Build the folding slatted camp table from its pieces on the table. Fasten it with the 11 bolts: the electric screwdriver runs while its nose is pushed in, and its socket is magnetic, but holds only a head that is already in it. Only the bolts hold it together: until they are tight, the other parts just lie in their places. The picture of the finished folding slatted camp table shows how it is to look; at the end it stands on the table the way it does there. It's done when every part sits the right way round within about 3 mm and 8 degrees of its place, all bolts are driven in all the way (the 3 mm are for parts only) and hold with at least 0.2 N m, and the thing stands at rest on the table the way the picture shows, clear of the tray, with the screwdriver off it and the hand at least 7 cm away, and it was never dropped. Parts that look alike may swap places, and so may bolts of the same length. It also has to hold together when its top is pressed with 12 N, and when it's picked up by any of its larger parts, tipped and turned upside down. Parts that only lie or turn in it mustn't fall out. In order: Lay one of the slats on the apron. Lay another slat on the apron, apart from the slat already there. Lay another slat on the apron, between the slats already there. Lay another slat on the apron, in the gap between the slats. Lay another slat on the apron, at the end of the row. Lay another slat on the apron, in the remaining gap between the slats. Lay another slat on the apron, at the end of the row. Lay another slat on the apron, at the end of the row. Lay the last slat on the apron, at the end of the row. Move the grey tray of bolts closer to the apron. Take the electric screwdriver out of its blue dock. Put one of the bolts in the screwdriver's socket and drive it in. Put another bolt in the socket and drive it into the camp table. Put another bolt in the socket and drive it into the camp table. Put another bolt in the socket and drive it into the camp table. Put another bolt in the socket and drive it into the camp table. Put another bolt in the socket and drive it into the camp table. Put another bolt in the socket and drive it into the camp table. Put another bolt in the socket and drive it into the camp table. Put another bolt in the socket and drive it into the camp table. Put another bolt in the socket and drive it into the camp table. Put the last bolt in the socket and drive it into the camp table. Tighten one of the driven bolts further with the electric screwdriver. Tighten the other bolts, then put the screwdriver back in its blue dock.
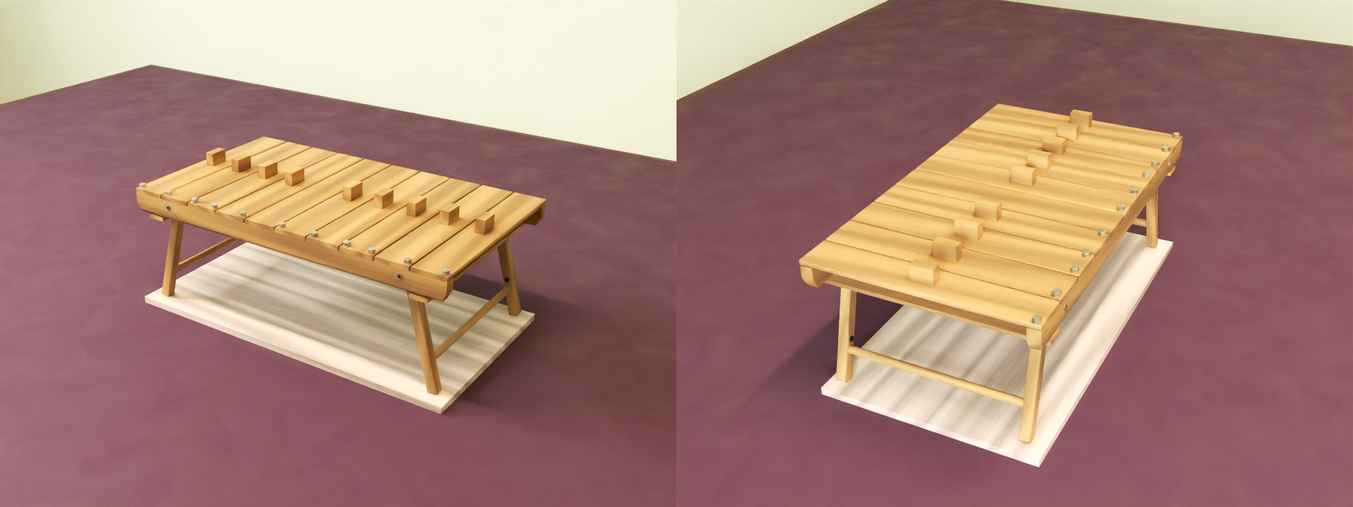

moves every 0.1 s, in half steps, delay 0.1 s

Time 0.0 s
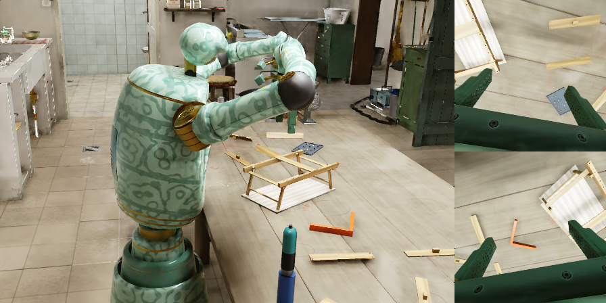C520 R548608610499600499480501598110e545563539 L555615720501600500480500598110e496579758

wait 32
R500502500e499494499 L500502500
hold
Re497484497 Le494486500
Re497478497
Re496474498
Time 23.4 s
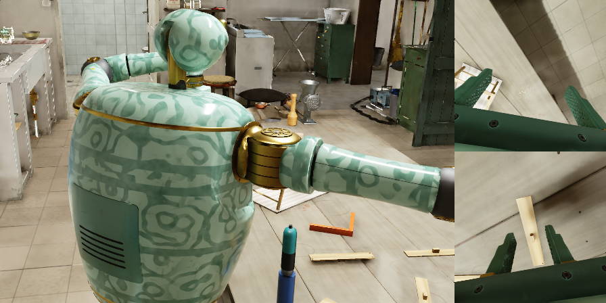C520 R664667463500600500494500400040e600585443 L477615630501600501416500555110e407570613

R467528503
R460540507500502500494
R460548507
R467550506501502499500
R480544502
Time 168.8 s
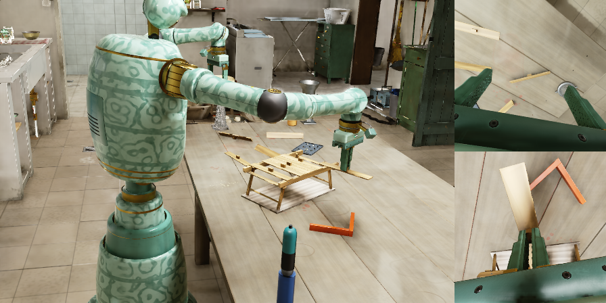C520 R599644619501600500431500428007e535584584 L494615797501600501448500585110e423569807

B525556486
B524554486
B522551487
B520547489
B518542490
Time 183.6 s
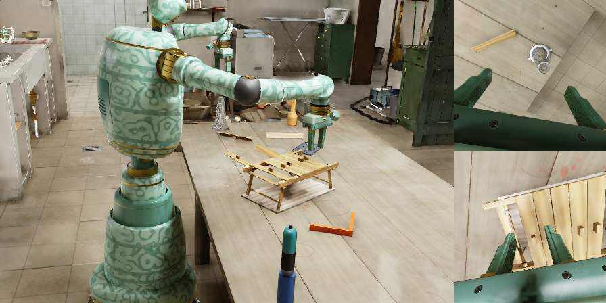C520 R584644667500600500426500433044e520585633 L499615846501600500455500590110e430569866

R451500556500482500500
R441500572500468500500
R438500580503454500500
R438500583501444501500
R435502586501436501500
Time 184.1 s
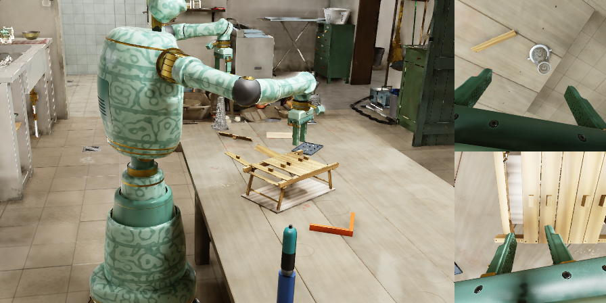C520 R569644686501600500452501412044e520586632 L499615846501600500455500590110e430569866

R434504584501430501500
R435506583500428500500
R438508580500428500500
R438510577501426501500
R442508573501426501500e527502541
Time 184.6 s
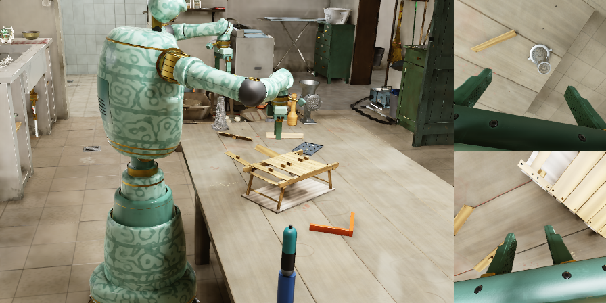C520 R553646706501600500509500400044e524587638 L499615846501600500455500590110e430569866

R442508573501426501500
R447508569501428501500
R450512566500426500500
R453512564500428500500
R453512566501428501500
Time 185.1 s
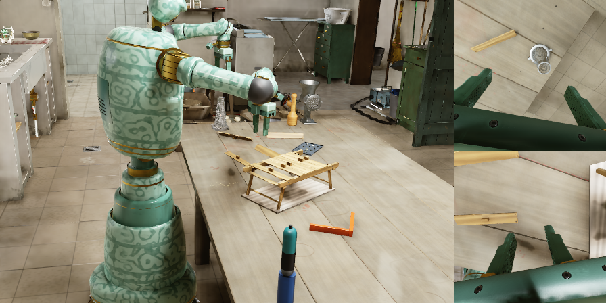C520 R538649725500600501571500430044e531589651 L499615846501600500455500590110e430569866

R454512565501428501500
R456514561501428499500
R454518559501428499500
R451522562501428501500
R453526558501428501500
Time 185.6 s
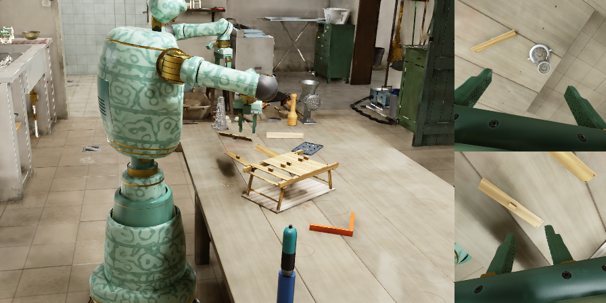C520 R525654741500600501600500491044e536590668 L499615846501600501455500590110e430569866

R457530554500428500500
R462536547500436500500
R463542543501446501500
R474538530503466500500
R482528516501482499500
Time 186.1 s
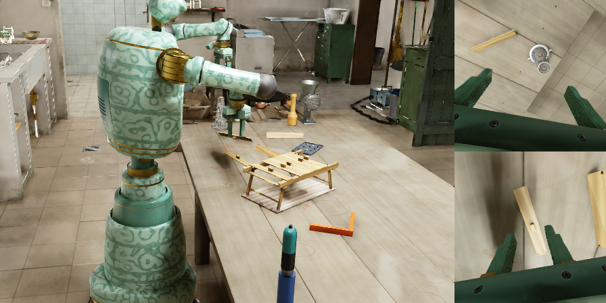C520 R514663754498600500588501547044e537593686 L499615846501600500455500590110e430569866

R491516505500492500500
hold
hold
hold
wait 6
R499500499500500500494
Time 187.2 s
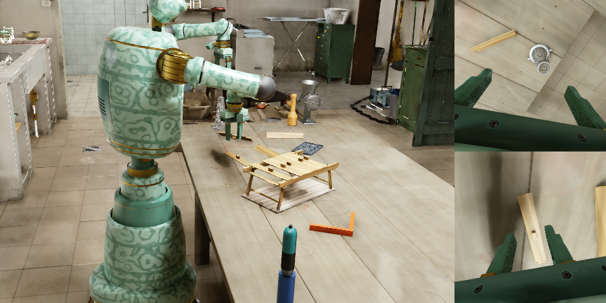C520 R512666756499600500586501551044e537595689 L499615846501600500455500590110e430569866

R503506492
R508516482500500500486
R515534472
R521554464
R521564464
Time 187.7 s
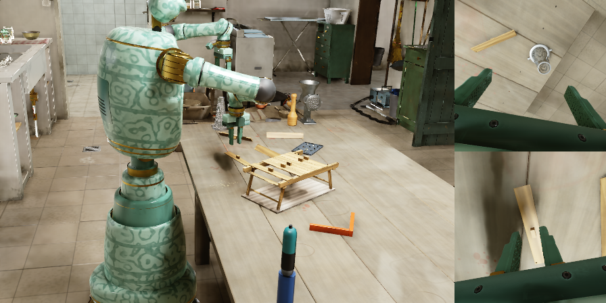C520 R515672751498600500586501551028e536596686 L499615846501600500455500590110e430569866

R512558475501500499500
R505544485
R502524493501500499503
R500512497
R500502500500500500495
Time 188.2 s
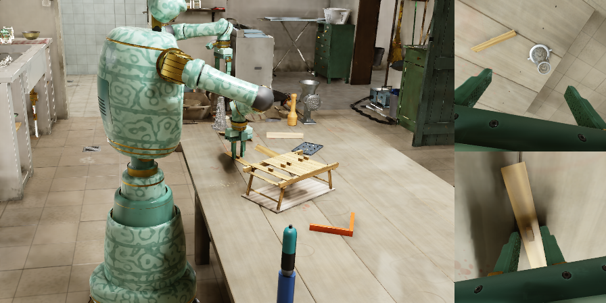C520 R518684747499600501586500551031e534603680 L499615846501600500455500590110e430569866

hold
hold
R499500499
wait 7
R500498500500500500474
hold
hold
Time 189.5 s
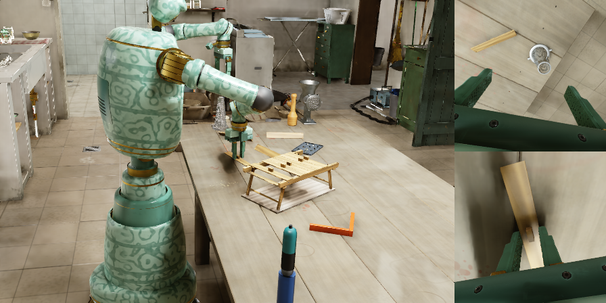C520 R518684746499600501586501551021e534603680 L499615846501600500455500590110e430569866

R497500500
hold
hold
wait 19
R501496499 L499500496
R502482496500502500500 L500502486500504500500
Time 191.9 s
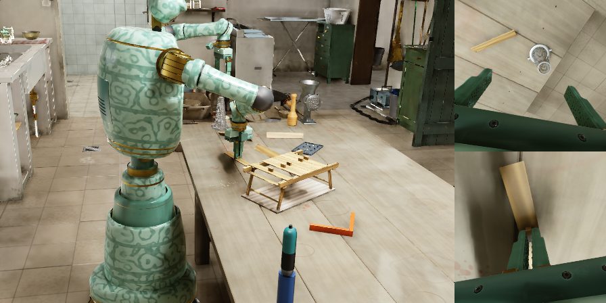C520 R517684747499600501586501551007e534603680 L499615846501600500455500590110e430569866

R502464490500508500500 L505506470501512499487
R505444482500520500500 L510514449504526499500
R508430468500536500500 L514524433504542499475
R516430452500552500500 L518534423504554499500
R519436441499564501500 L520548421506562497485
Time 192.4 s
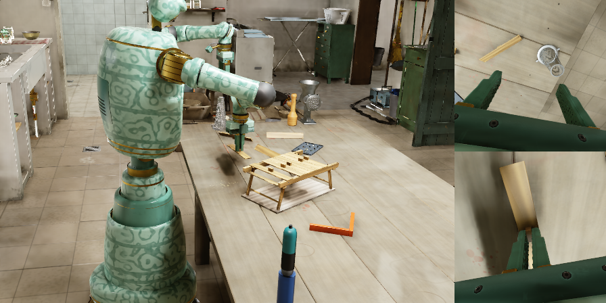C520 R519673742499600501593500538008e536597674 L501618836502600502473498596080e435571865

R523446434499572501500 L519566427507564499500
R525454430499576501500 L515578437507560499488
R522460427499576501500 L512584451506552500500
R519464427499574501500 L508588462506544500493
R519470427497574500500 L508594471504536499500e513576479
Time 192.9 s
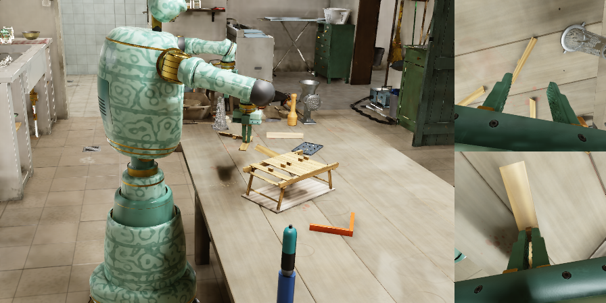C520 R526659725499600502596501473007e532591653 L506637818505600507528492596053e447584859

R519474424497576500500 L506596478504528499500
R522474424500574500500 L503588486501518499500
R524476423500574500500 L503574492501510499500
R525480422499574501500 L502552496
R528482419497574500500 L499532499500500500503
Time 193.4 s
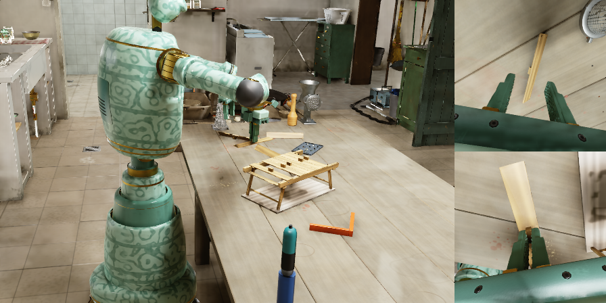C520 R532651705500600502556501417007e520587633 L508660813506599508550490586046e449601854

R531480413499574499500 L499516501
R533480409500574500500 L497504500500498500495
R534484408500574500500
R536490409500572500500 L499498501
R536492406497570500500
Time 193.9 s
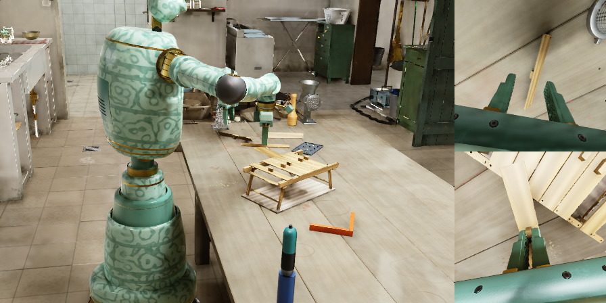C520 R542646681501600501489501401007e505581619 L508665812506599508549490586044e449604853

R534494402497568500500
R535492396500564500500
R533490398500554500500
R530492403499540499500
R525494416499526499500
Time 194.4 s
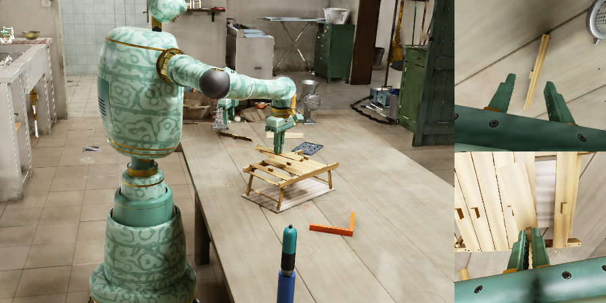C520 R551644655500600501434501425007e494576612 L508665813506599508549490586044e449603853

R518496440499512499500
R511498462497504500500e494506497
R505500485
R502500496500500500500
hold
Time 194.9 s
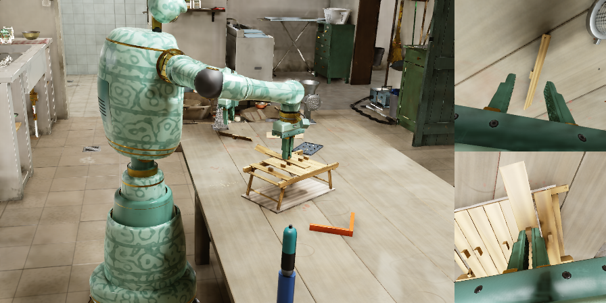C520 R556644640501600499425500434007e491575611 L508665813506599508549490586044e449604853

hold
hold
hold
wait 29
R499500501
R493504507
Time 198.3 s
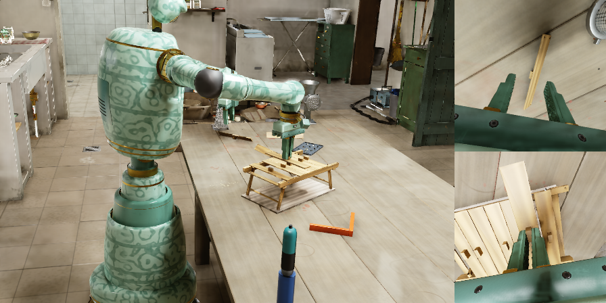C520 R556644640501600500425501434007e491575611 L508665813506599508549490586044e449604853

R484510515
R475522526
R468534533
R472538532
R479536525
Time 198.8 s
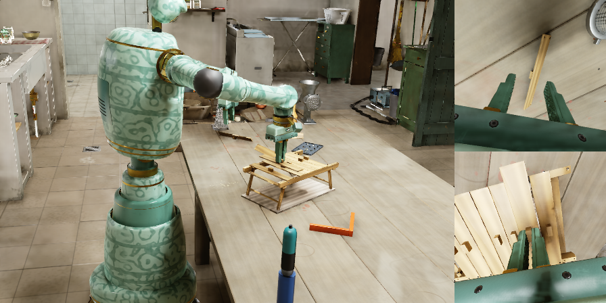C520 R551650646501600499425500434007e490575611 L508665813506599508549490586044e449604853

R488526514
R496516504
R499506501
hold
hold
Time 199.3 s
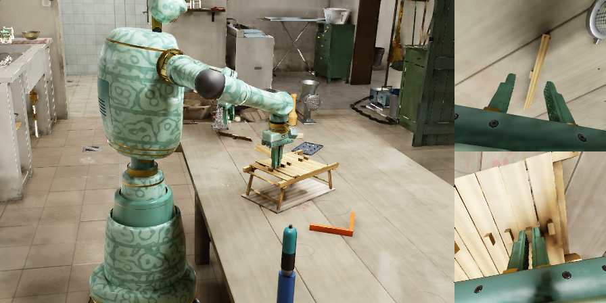C520 R548655649501600500425500434007e491576611 L508665813506599508549490586044e449604853

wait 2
R500500500
R501502499
R501504499
R500506497
R500506497
hold
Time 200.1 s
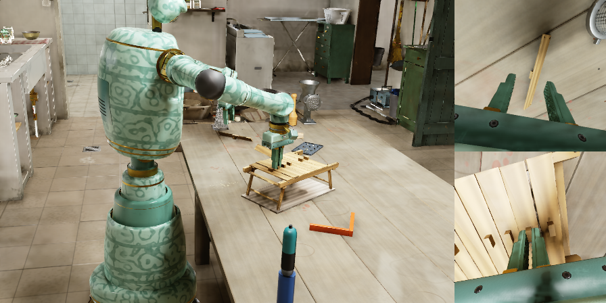C520 R549656648501600500425500434007e492576611 L507665813506599508549490586044e449604853

hold
hold
hold
R500502500500500500517
hold
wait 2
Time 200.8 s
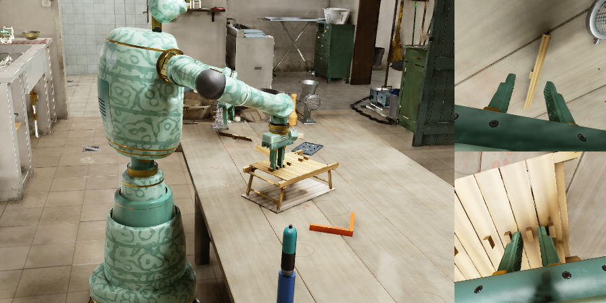C520 R549657648501600500425500433024e492576611 L508665813506599508549490586044e449604853

hold
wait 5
R500496500
R502486496
R506476492500500500505
R515466484
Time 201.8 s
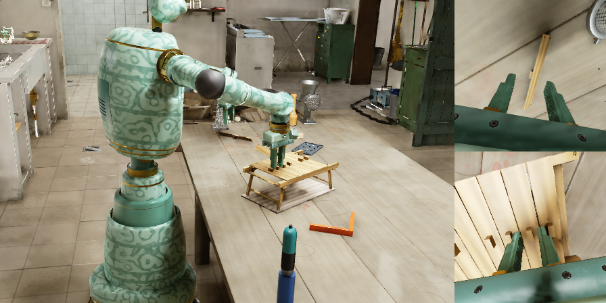C520 R549655648501600500425500434024e492576611 L508665813506599508549490586044e449604853

R521458475500500500514
R524458470
R522466471500500500506
R518476478
R512486486
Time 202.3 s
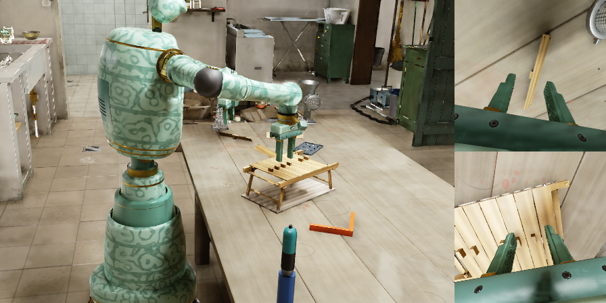C520 R555645641501600500425501434044e491575611 L508665813506599508549490586044e449604853

hold
hold
hold
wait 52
L497498506
L491498511
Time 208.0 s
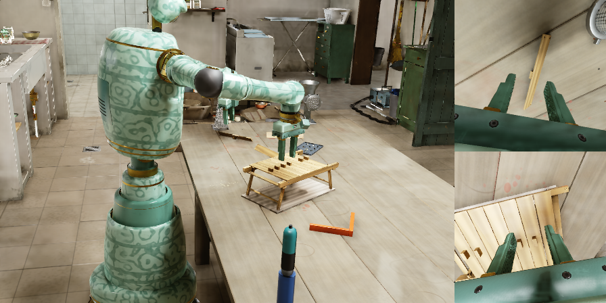C520 R556644640501600500425501433044e491575611 L508665813506599508549490586044e449604853

L487498515
L487500515
L488500517499498499500
L490500515
hold
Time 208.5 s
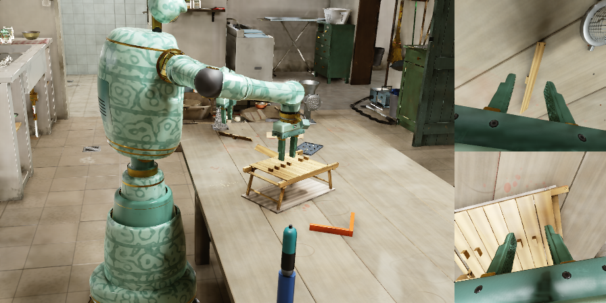C520 R556644640501600500425501433044e491575611 L504665817507599508548490587044e444603856

hold
hold
hold
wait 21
L499502499504500499497
L500506494511500495500
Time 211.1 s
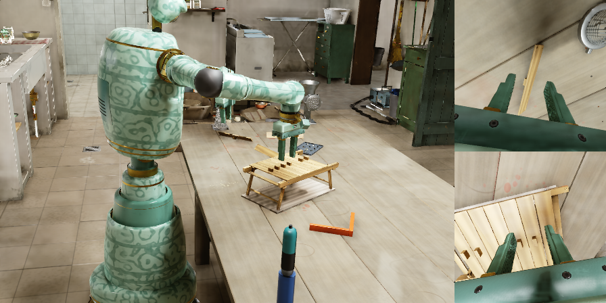C520 R556644640501600500425501433044e491575611 L504665817507599508548490587044e444603856

L502512490522500488489
L502520490532500481500
L505524490542500474489
L509526495549500470500e527534458
Re500504500 L510530499548500472493
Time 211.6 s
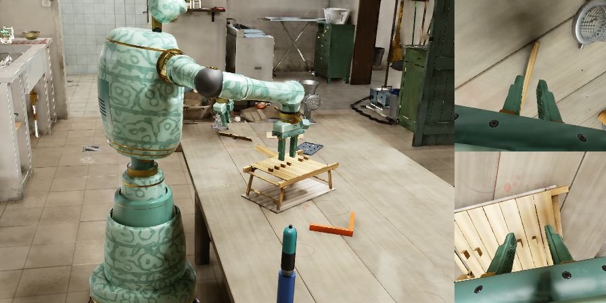C520 R556644640501600500425501433044e491575611 L505669816519593531545464581021e448606852

L511538503540500476500
L512542507527500483500e512530466
L512540510516502491500
L508534512
L504524510
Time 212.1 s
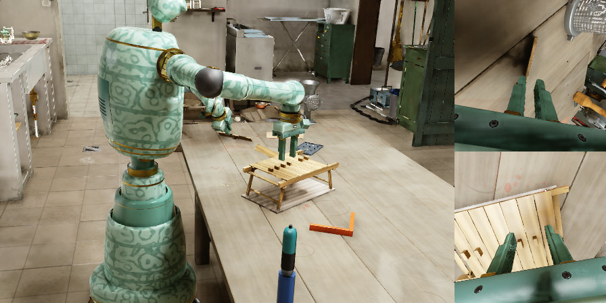C520 R556644640501600500425501433044e491574611 L509679817534574558536433565014e453615843

L504510507500500500500
hold
hold
hold
hold
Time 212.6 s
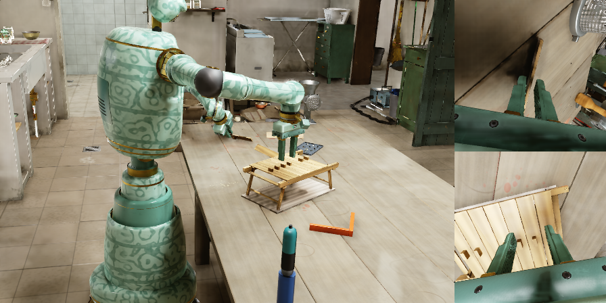C520 R556644640501600500425501433044e491574611 L509682819535574558536432564014e453616842

hold
L500500500
L500500500500500500486
hold
hold
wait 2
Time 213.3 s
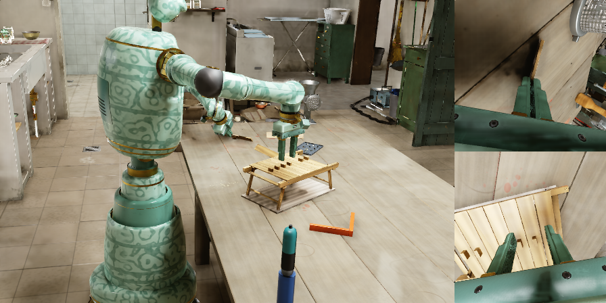C520 R556644640501600500425501433044e491574611 L509682819534574558536432564003e453616842

hold
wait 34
L497496500
L497490500
L500478494496500501500
L500464486489500505500
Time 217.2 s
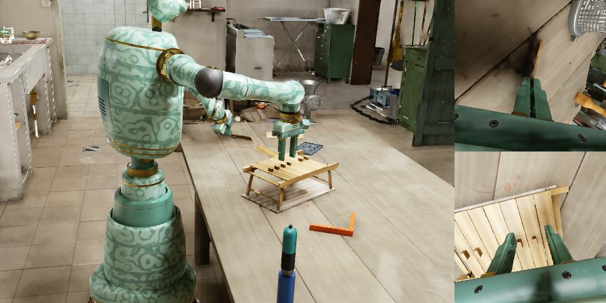C520 R556644640501600500425501433044e491574611 L509681818534574558536433564003e453616842

L501460475477500513500
L498462460464500523500
L496470446454498530500
L496482435444498534500
L498488428439500535500
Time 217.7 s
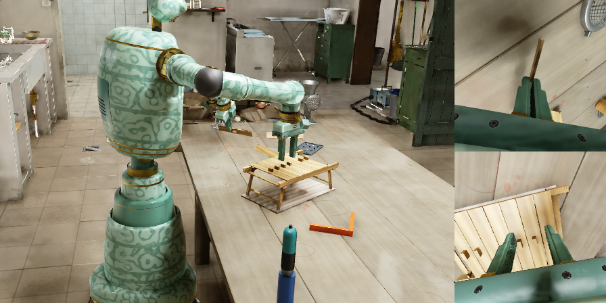C520 R556644640501600500425501433044e491574611 L509672808519593532545462581003e454610845

L498494425439500535500
L497500423439500535500
L495504425439500535500
L490508427439500535500
L484514430439500535500
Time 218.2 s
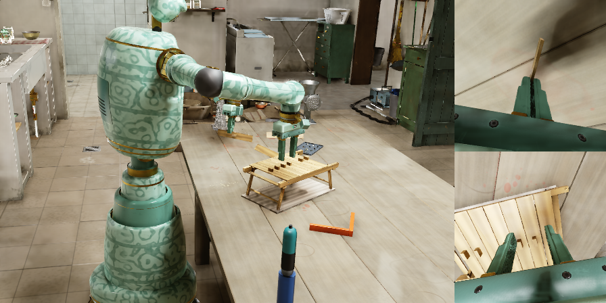C520 R556644640501600500425501433044e491574611 L508671788489597478547525585003e456611842

L482520434442498532500
L484526441448498529500
L485530454458500523500
L485532470471500516500
L491526484486500508500
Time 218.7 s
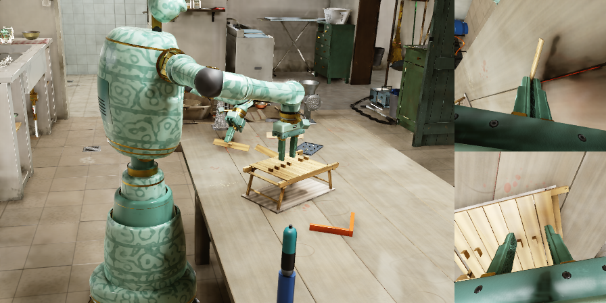C520 R556644640501600500425501433044e491574611 L504678773466571438535571561003e457622832

L495522494
L497516497500500500500
L499508499
L499504499
hold
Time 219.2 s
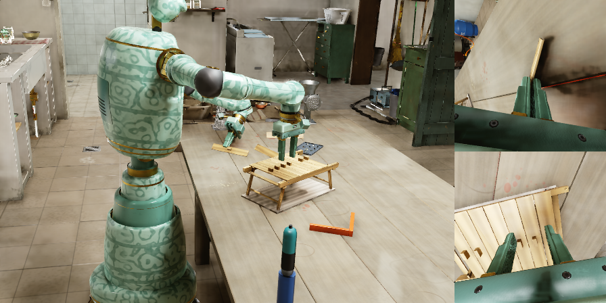C520 R556644640501600500425501433044e491574611 L503682771465567435533574558003e457625828

hold
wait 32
L499500501500500500514
L499500501500500500504
L500500500500500500493
hold
